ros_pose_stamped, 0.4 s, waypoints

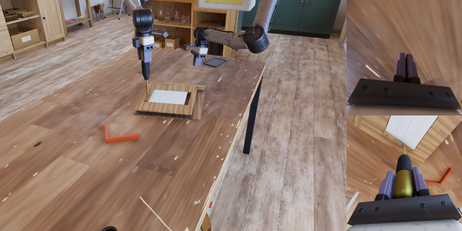R 631 -216 231, -1 2 -100, 57 82 1, 36. L 229 -95 82, 12 -11 -99, -68 -73 0, 2. Base. Camera 1707 355 650, -80 -32 -51, -37 93 0
right_pose: {position: {x: 0.6315, y: -0.2158, z: 0.2307}, orientation: {x: -0.297, y: -0.955, z: -0.006, w: 0.006}}
right_gripper: {position: 0.0356}
left_pose: {position: {x: 0.2286, y: -0.0952, z: 0.0820}, orientation: {x: 0.928, y: -0.364, z: 0.077, w: 0.029}}
left_gripper: {position: 0.0021}
base: {forward: 0.0000, left: 0.0000, turn_left: 0.000}

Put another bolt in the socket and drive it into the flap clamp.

right_pose: {position: {x: 0.6278, y: -0.2158, z: 0.2323}, orientation: {x: -0.297, y: -0.955, z: -0.003, w: 0.004}}
right_gripper: {position: 0.0003}
left_pose: {position: {x: 0.2292, y: -0.0952, z: 0.0821}, orientation: {x: 0.928, y: -0.364, z: 0.078, w: 0.029}}
left_gripper: {position: 0.0043}
